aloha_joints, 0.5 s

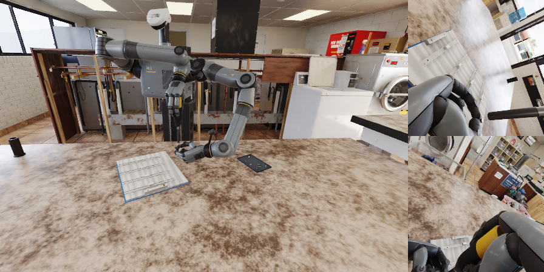R joints 107 11 -76 88 -115 91 -79, 409 218 1023, 5 2 -100, 100 -2 5, 27, tips 17 27 123, 26 70 124, 6 70 124, -14 42 56. L joints 39 80 -93 90 6 63 148, 409 216 858, -51 -86 3, -76 46 46, 0, tips 17 -39 107, 24 -50 109, 6 -44 70, -13 -41 62. Torso joints 636. Base. Camera 1150 526 1245, -90 -23 -38, -26 97 2
[0.686, 1.389, -1.623, 1.572, 0.106, 1.095, 2.584, 0.00, 0.017, -0.039, 0.107, 0.024, -0.050, 0.109, 0.006, -0.044, 0.070, -0.013, -0.041, 0.062, 1.866, 0.197, -1.327, 1.544, -2.006, 1.587, -1.378, 0.28, 0.017, 0.027, 0.123, 0.026, 0.070, 0.124, 0.006, 0.070, 0.124, -0.014, 0.042, 0.056, 0.636, 0.000, 0.000, 0.000]

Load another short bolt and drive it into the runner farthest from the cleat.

[0.686, 1.390, -1.623, 1.574, 0.106, 1.094, 2.584, 0.00, 0.018, -0.039, 0.107, 0.024, -0.049, 0.108, 0.006, -0.044, 0.071, -0.013, -0.041, 0.062, 1.867, 0.199, -1.325, 1.545, -2.005, 1.589, -1.378, 0.12, 0.021, 0.061, 0.109, 0.026, 0.054, 0.120, 0.005, 0.053, 0.117, -0.013, 0.042, 0.056, 0.636, 0.000, 0.000, 0.000]
